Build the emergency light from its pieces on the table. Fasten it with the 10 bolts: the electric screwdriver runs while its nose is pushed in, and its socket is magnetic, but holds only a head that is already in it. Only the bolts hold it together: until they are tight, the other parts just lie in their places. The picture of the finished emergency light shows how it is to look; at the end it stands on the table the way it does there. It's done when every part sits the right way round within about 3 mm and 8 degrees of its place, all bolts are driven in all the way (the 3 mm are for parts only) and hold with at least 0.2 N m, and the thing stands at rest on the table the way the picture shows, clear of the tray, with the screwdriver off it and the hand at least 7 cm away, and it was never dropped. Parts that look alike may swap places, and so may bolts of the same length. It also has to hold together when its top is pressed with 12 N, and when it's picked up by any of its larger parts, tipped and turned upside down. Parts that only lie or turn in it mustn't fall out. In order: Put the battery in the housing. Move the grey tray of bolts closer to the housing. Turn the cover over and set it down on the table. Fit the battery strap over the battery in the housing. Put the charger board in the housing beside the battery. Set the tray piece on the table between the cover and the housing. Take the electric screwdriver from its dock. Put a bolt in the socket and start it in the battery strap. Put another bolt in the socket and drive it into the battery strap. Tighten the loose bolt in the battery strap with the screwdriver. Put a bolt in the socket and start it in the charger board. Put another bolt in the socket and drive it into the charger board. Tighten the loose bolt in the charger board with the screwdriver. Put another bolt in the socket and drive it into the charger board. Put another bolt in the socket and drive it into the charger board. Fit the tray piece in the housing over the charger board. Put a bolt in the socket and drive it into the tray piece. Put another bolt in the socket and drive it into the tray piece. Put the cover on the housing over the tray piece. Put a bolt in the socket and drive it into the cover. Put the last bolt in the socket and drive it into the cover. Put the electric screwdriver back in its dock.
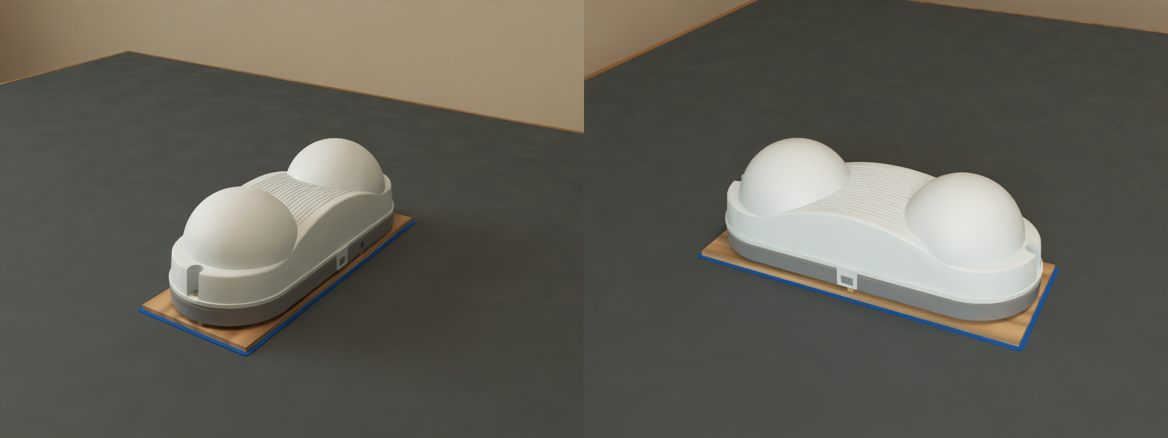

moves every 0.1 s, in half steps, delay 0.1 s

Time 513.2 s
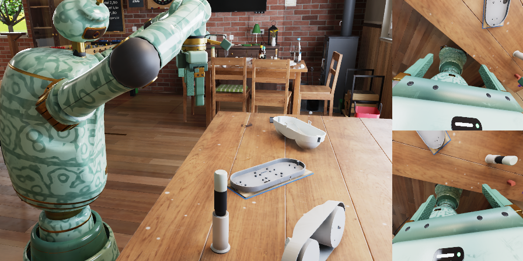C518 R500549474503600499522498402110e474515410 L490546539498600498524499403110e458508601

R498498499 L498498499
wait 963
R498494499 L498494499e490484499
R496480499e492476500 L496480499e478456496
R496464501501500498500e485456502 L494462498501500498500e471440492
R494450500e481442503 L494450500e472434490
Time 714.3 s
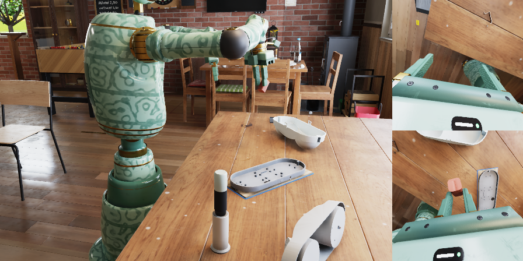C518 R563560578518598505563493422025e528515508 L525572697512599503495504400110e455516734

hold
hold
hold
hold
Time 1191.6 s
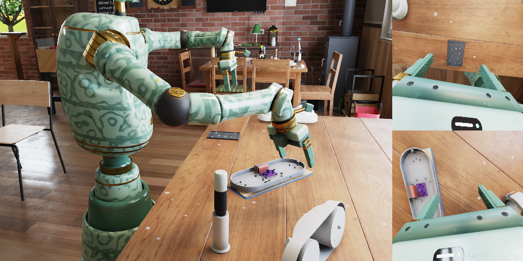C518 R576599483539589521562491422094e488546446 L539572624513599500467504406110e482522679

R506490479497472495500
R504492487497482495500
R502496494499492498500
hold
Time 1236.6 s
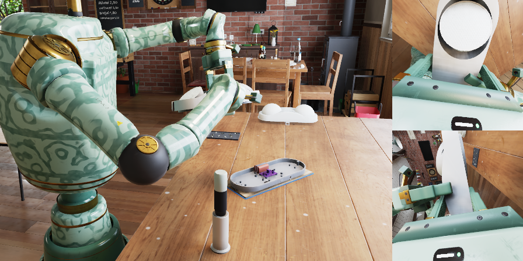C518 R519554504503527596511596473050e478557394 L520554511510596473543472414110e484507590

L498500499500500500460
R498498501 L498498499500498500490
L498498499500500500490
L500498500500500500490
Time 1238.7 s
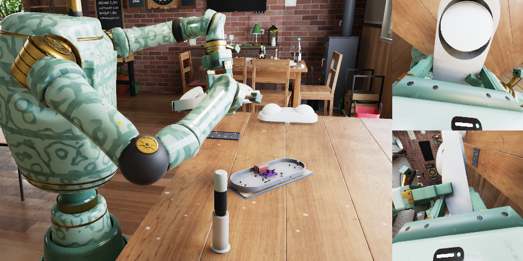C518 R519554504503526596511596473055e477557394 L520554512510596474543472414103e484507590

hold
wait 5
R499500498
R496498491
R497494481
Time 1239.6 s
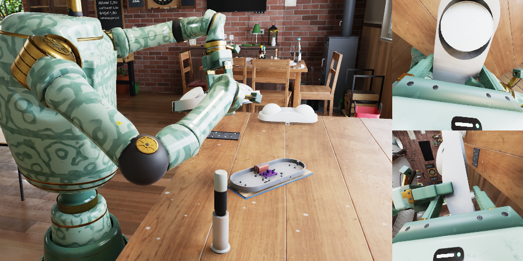C518 R519554503503526596511596473072e477557393 L521554512510596474544472414103e484507590

R498492468
R496488453
R496484441
R498484439
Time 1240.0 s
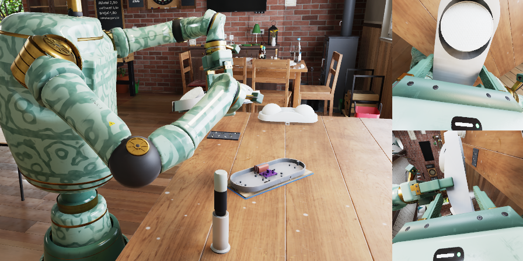C518 R519551493504526596511596473072e473555386 L521554512510596474544472414103e484507590

R501484446
R500490465
R500496485
hold
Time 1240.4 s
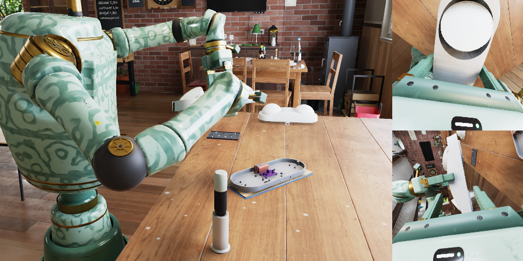C518 R519549485503526596511596473072e470553382 L520554512510596474544472414103e484507590

hold
hold
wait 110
R498498499
R496500493496500501500
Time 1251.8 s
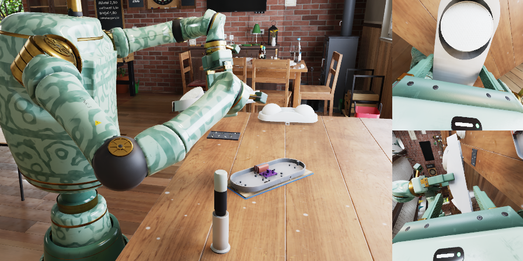C518 R519549485503526596511596473072e470553382 L521554512510596474544472414103e484507590

R496502484490500499500
R495506472480500498500
R495508459471498498500
R493506452467498499500
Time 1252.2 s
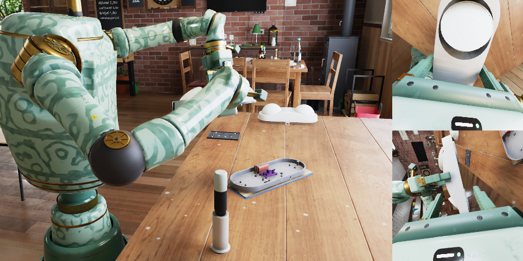C518 R518550481503537593511592463072e470550379 L521554512510596474544472414103e484507590

R493506450465498499500
R496506447463498500500
R497506445463498500500
R495506443463498498500
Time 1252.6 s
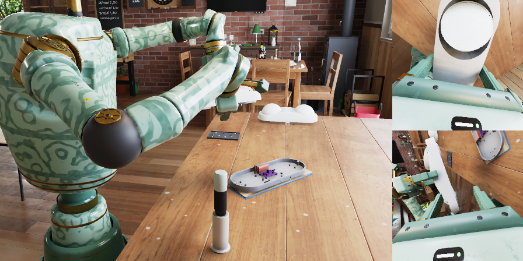C518 R517552470502559580512580441072e470540374 L521554512510596474544472414103e484507590

R495504445463498498500
R495504445463498498500
R495504443463498500500
R495504443465498500500
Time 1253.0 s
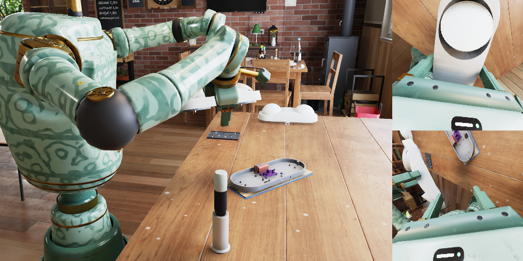C518 R517553457503579562514561422072e470531372 L521554512510596474544472414103e484507590

R495504443465498500500
R495504443463498498500
R494504440463498498500
R493502442463498500500
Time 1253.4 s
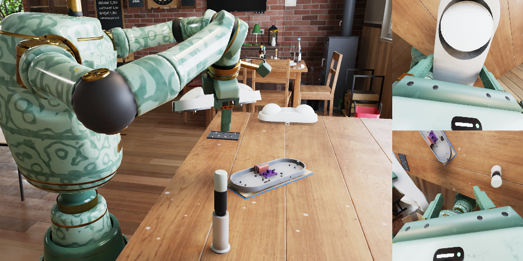C518 R516554445503592539515538409072e470524371 L521554512510596474544472414103e484507590

R495502443463498500500
R497502443463498498500
R497506445465498499496
R496520453471498500500
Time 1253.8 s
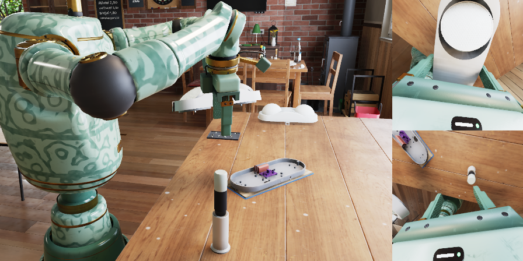C518 R515555432504599513516513402072e470518370 L521554512510596474544472414103e484507590

R497538466477498500500
R497560481485500500500
R498580493494500500500
R498588499
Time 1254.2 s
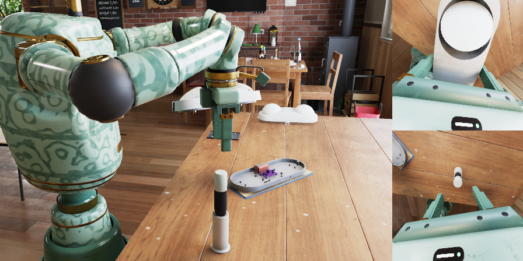C518 R515565425503600499517499401068e470519370 L521554512510596474544472414103e484507590

R498584501
R498566501
R498544501
R498522501
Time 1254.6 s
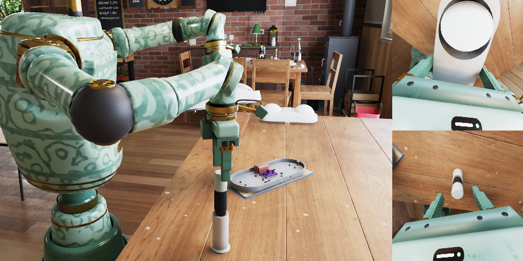C518 R515581425503600499517498401068e469528370 L521554512510596474544472414103e484507590

R498506501
hold
hold
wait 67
R498500499498500499478
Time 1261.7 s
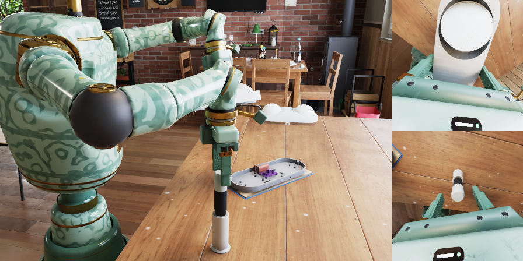C518 R515583426503600499517499401068e468529370 L521554512510596474544472414103e484507590

R498508499
R500516500
R498528499
R496538499
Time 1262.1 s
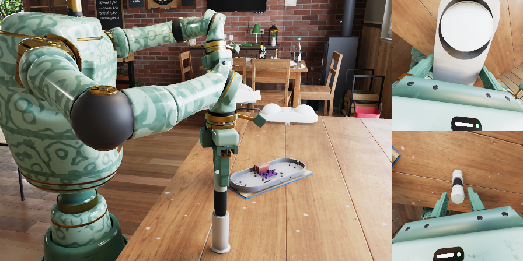C518 R515586426503600498517498401046e468530370 L521554512510596474544472414103e484507590

R498540499
R500536500
R500534500
R498534499
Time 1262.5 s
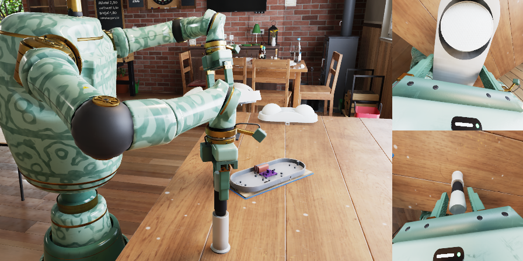C518 R515594425503600498517498401046e468534371 L521554512510596474544472414103e484507590

R498530499
R498522499
R498514501
R500508500
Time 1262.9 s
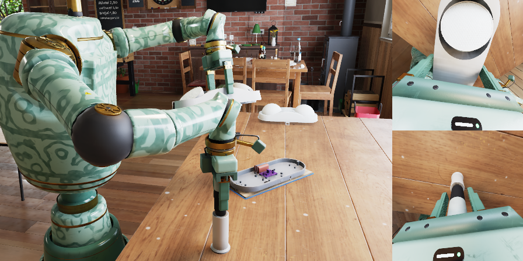C518 R515600425503600498517498402046e467537371 L521554512510596474544472414103e484507590

hold
R498500499
hold
hold
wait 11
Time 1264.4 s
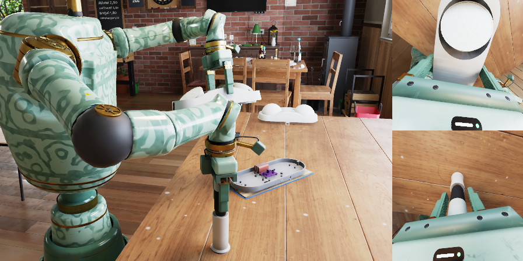C518 R515601425503600498517498401046e467538372 L520554512510596474544472414103e484507590

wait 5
R500500500500500500460
R500500500500500500460
R500500500500500500470
hold
hold
hold
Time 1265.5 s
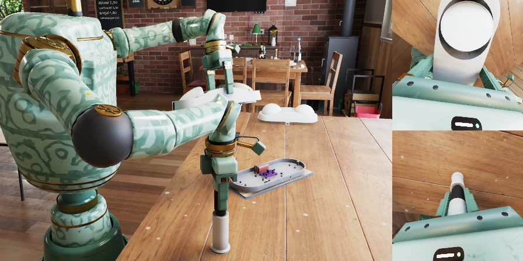C518 R515601425503600498517498401030e467538372 L520554512510596474544472414103e484507590

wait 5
R498496499
R499488498
R499474498
R501462498
R500448500
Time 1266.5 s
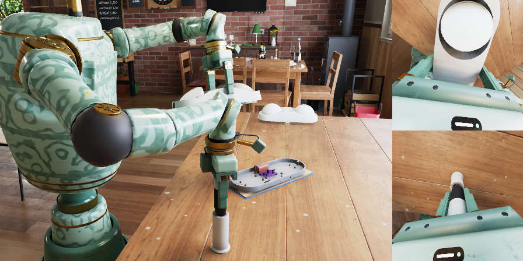C518 R515599425503600498517498401030e467536371 L521554511510596474544472414103e484507590

R498438499
R499434502
R499436502
R499436502
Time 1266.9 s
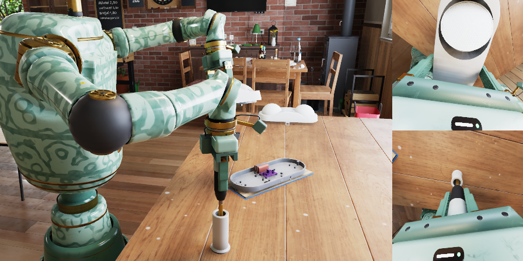C518 R515585425503600499517498401030e468529370 L521554511510596474544472414103e484507590

R498436501
R498440501
R498448501
R498470501
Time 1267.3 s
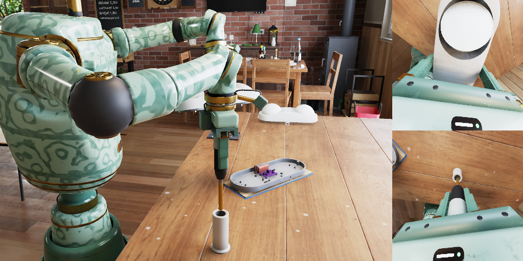C518 R515573425503600498517498401030e469524370 L521554512510596474544472414103e484507590

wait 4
R498496499
hold
hold
hold
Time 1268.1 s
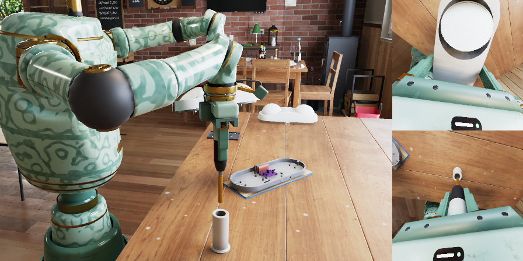C518 R514570425503600498517498401030e469522370 L521554512510596474544472414103e484507590

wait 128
L498502506500498500500
L501510517500492500500
L507524535499486502500
L513536551501480502500
L517544567501474502500
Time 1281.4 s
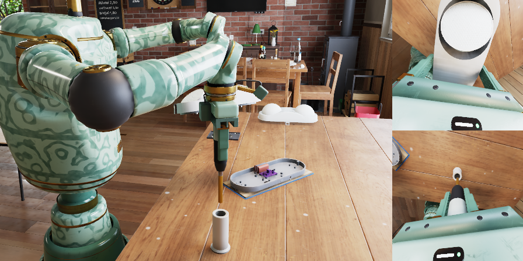C518 R514570425503600498517498401030e469522370 L522558517511596475550473418103e482510595

L519550574503470505500
L518550578503470505500
L515550579503470505500
L516546575503470503500
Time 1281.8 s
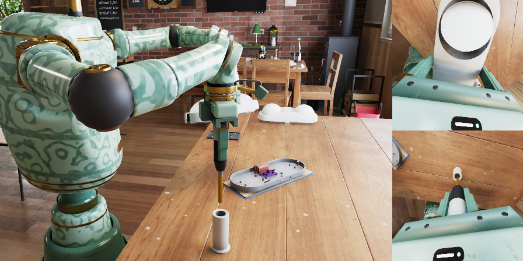C518 R514570425503600498517498401030e469522370 L526568531513597479566476429103e478514601

L519548572503472503500
L520548570503472505500
L518546569501470504500
L517546571503470503500
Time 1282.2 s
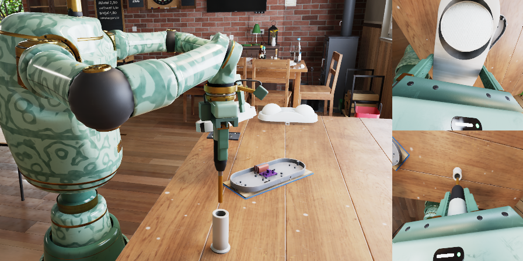C518 R514570425503600498517498401030e469522370 L530579546514598484580479444103e473519607

L517548573503470503500
L517548571503470503500
L517548571501470502500
L515548571501472504500
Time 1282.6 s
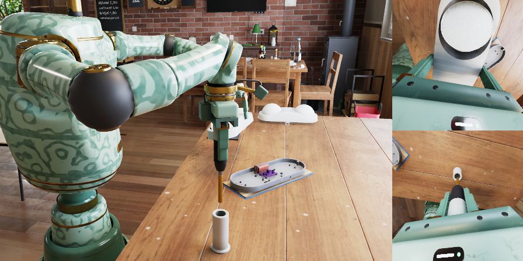C518 R514570425503600498517498401030e469522370 L534590562514598489592483464103e470523610

L515548573503472505500
L514548575503470503500
L512550574503470503500
L514548570503472503500
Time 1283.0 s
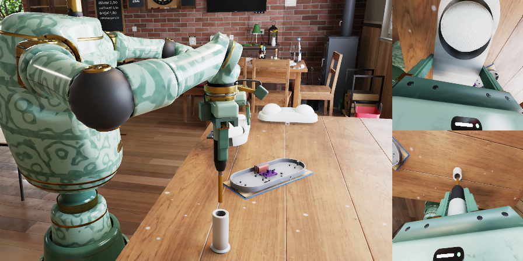C518 R514570425503600498517498401030e469522370 L537601578513599493598487485103e468528611

L515544566503472503500
L512536553503478503500
L508524538502484501500
L507510521
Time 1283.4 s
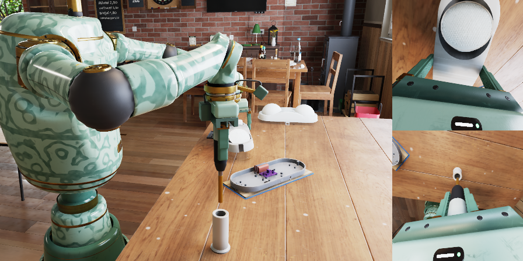C518 R514570425503600498517498401030e469522370 L540612592510599498599490504103e469533609

L502502507500498500500
hold
hold
hold
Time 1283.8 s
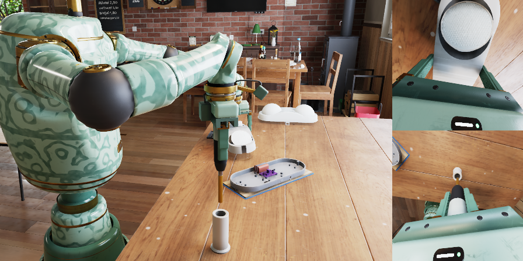C518 R514570425503600498517498401030e469522370 L541614594510599499599490508103e470534608

hold
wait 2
B500501499
B500506496
B500512492
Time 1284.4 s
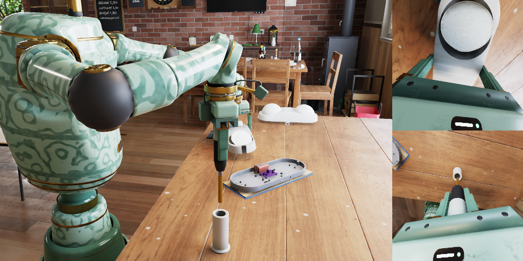C518 R514570425503600498517498401030e469522370 L541614594510599499599490507103e470534608

B500519488
B500526483
B501533479
B501539475
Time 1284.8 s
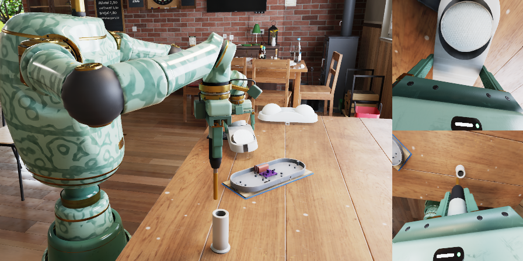C518 R511570430503600498513498401030e464522376 L545614598510599498599490503103e474534613

B501545471
B501549468
B502554465
B502556464
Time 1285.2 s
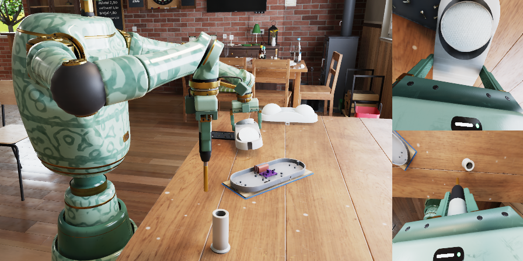C518 R505570440503600498504498400030e454522390 L554614605510599497599490494103e484534626

B502559461
B502560461
B502563460
B502563460
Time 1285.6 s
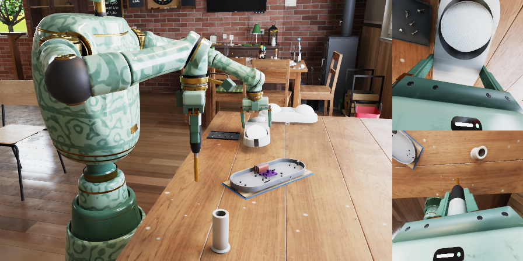C518 R499570454503600498492498400030e443522409 L567614612510599496598490483103e499534640

B502561460
B502560461
B502557463
B501554465
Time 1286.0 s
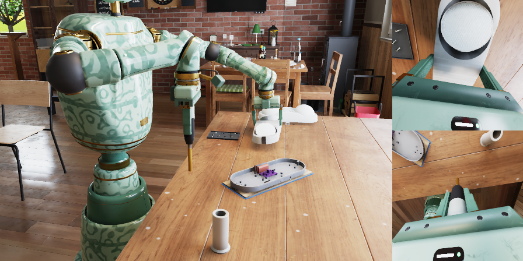C518 R494570471502600497479498402030e432522437 L582614618509599495595490470103e521534657

B501550468
R498498499 B501546470
B501541473
B501535478
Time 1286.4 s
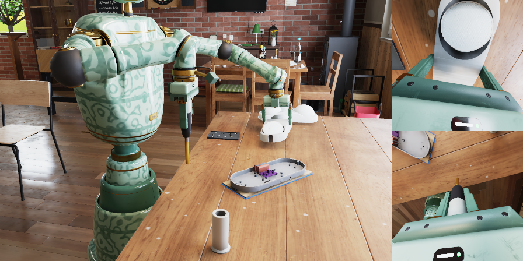C518 R492570483502600497470498405030e427522454 L593614622508599494592490462103e536534666

B501528482
L498496499 B500521486
B500515490
B500508495
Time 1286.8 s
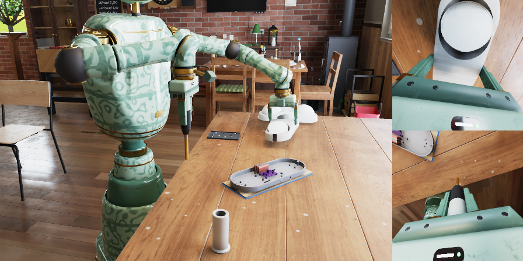C518 R492570489502600497466498406030e425522462 L598614623508599494590490458103e542534669

hold
hold
hold
hold
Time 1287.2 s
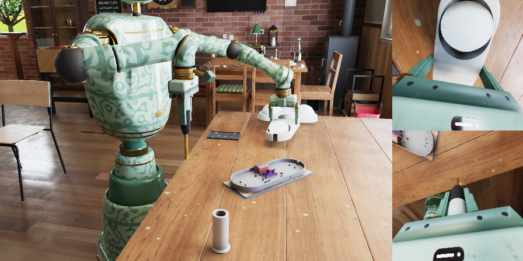C518 R492570489502600497466498406030e425522464 L599614623508599494590490457103e543534670

hold
hold
hold
hold
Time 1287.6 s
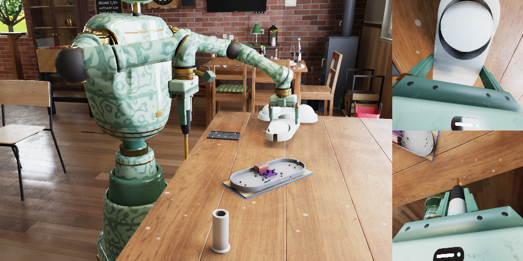C518 R492570489502600497466498406030e425522464 L599614623508599494590490457103e543534670

hold
hold
L498498499
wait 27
L500498500
L499500498
L498506493
L497510489
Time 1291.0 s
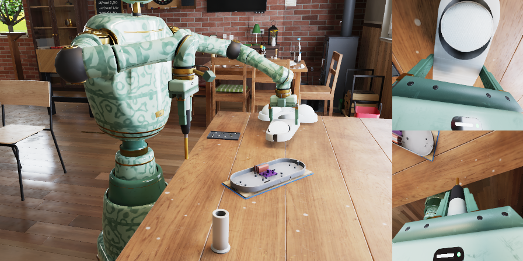C518 R492570489502600497466498406030e425522464 L599614622508599494590490457103e544534669

L498514485
L496516484
L496514486
L497510489
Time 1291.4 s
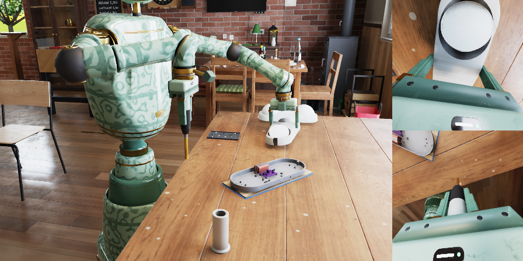C518 R492570489502600497466498406030e425522464 L598618619508599494590490458103e544537666

L498504493
L499500498
hold
hold
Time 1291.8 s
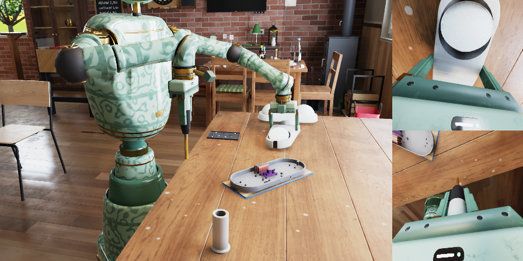C518 R492570489502600497466498406030e425522464 L598620618508599494590490457103e544537665

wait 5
L500498500
L500500500
L498502499
L498504499500502500500
L498504499
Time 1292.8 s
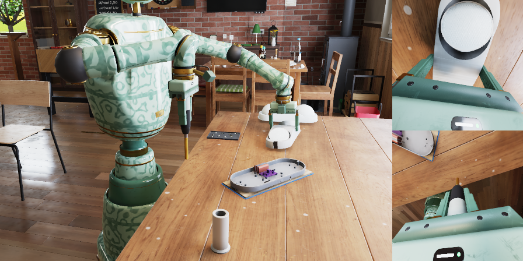C518 R492570489502600497466498406030e425522464 L598620618508599494590490458103e544538664

L498506501
hold
L498500499
hold
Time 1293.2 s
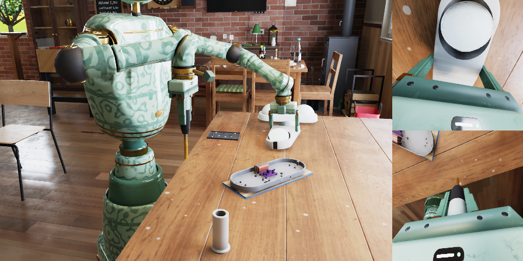C518 R492570489502600497466498406030e425522464 L598621618509599494590489457103e544538664

hold
hold
hold
hold
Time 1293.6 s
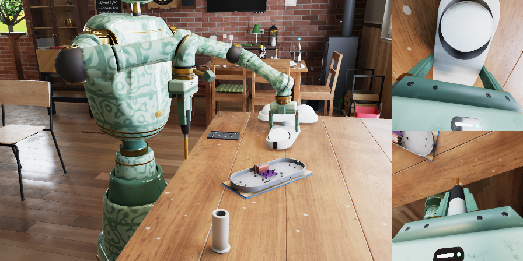C518 R492570489502600497466498406030e425522464 L598621618508599494590490457103e544538664

hold
hold
hold
L498500501500500500514
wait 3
L500498500
hold
hold
